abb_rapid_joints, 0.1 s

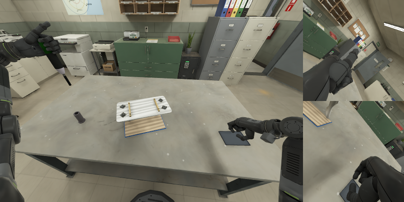R joints 20 32 19 111 52 -101 -23, 436 -368 904, 1 -1 -100, 89 46 1, 3, tips 18 34 106, 18 60 108, 7 44 74, -10 40 66, -21 39 60. L joints 74 57 -10 50 122 -84 28, 527 466 1287, 5 -100 0, -99 -5 -11, 0, tips 65 -95 80, 22 -33 65, 5 -35 72, -11 -33 71, -28 -43 76. Torso joints 275. Base. Head 7 38. Camera 105 17 1374, 75 10 -66, 13 -99 0
T_ROB_R: MoveAbsJ [19.9,32.0,19.0,111.3,52.4,-101.1,-23.4], vmax, fine, tool0;
T_ROB_R: g_MoveTo 3.2;
T_ROB_R: Set_thumb [17.7,33.8,105.9];
T_ROB_R: Set_index [18.1,59.8,107.6];
T_ROB_R: Set_middle [6.6,44.0,73.6];
T_ROB_R: Set_ring [-9.6,39.9,66.1];
T_ROB_R: Set_little [-21.5,39.2,59.9];
T_ROB_L: MoveAbsJ [73.5,56.6,-9.6,49.8,121.7,-83.6,28.3], vmax, fine, tool0;
T_ROB_L: g_MoveTo 0.0;
T_ROB_L: Set_thumb [64.7,-95.4,79.8];
T_ROB_L: Set_index [22.3,-33.0,64.9];
T_ROB_L: Set_middle [5.3,-35.3,72.1];
T_ROB_L: Set_ring [-10.7,-32.7,71.4];
T_ROB_L: Set_little [-28.4,-42.7,75.6];
Set_torso [275.4];
Set_base [0.0,0.0,0.0];
Set_head [7.4,37.7];

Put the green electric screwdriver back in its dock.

T_ROB_R: MoveAbsJ [19.7,32.1,19.3,111.0,52.6,-101.0,-23.7], vmax, fine, tool0;
T_ROB_R: g_MoveTo 3.0;
T_ROB_R: Set_thumb [17.7,33.6,106.0];
T_ROB_R: Set_index [18.0,59.2,107.6];
T_ROB_R: Set_middle [6.6,44.3,73.6];
T_ROB_R: Set_ring [-9.7,39.9,66.2];
T_ROB_R: Set_little [-21.4,39.2,59.9];
T_ROB_L: MoveAbsJ [73.7,56.6,-9.9,50.4,121.5,-83.4,28.5], vmax, fine, tool0;
T_ROB_L: g_MoveTo 0.5;
T_ROB_L: Set_thumb [64.0,-95.7,79.8];
T_ROB_L: Set_index [22.2,-34.1,62.8];
T_ROB_L: Set_middle [5.4,-36.4,68.0];
T_ROB_L: Set_ring [-11.0,-34.6,67.4];
T_ROB_L: Set_little [-28.5,-42.4,73.7];
Set_base [0.0,24.4,-0.2];
